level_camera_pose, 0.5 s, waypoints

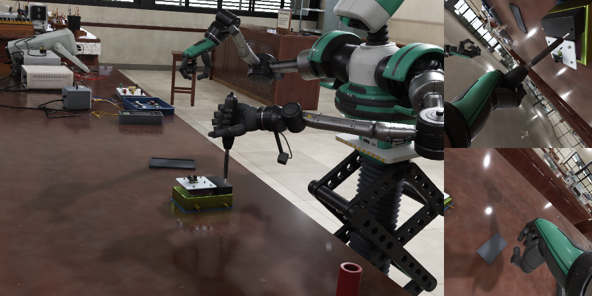R -68 264 1773, 0 100 0, -93 0 -36, 5, tips 18 32 107, 18 62 108, 7 43 75, -10 40 66, -21 39 59. L -14 321 1383, -96 11 -28, 26 -16 -95, 0, tips 35 -64 103, 20 -39 66, 5 -37 66, -9 -34 62, -22 -32 59. Base. Camera 540, 2 26 97, 100 -8 0
R483566693500600500407500464005t500500500i500500500m500500500r500500500l500500500 L497580596404511472526484405000t500500500i500500500m500500500r500500500l500500500 B500500500

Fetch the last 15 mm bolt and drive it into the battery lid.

R484565699500600500407500464006t499500500i500499500 L497580596405511472526484405000t500499499i500493492m499493493r499492492l500490488
